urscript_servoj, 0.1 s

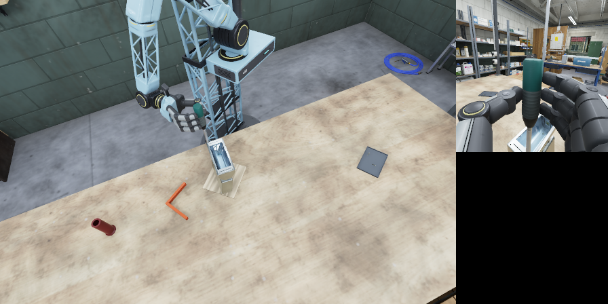R joints 87 38 -13 126 81 104 -75, 268 -477 364, 99 9 5, 9 -100 0, 25, tips 0 -26 175, 30 23 178, 0 23 178, -30 23 178. Torso joints 527. Base. Camera 770 -830 970, -42 39 -82, 78 62 -10
servoj([1.5129, 0.6619, -0.2215, 2.2057, 1.4186, 1.8090, -1.3094])
rq_move(212)
set_thumb([0.000, -0.026, 0.175])
set_index([0.030, 0.023, 0.178])
set_middle([0.000, 0.023, 0.178])
set_ring([-0.030, 0.023, 0.178])
set_torso([0.527])
set_base([0.000, 0.000, 0.0000])

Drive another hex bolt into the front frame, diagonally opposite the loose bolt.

servoj([1.5131, 0.6668, -0.2211, 2.2050, 1.4186, 1.8070, -1.3131])
rq_move(237)
set_thumb([0.000, -0.002, 0.165])
set_index([0.030, 0.009, 0.173])
set_middle([0.000, 0.012, 0.174])
set_ring([-0.030, 0.010, 0.174])
set_base([0.000, 0.000, -0.0001])
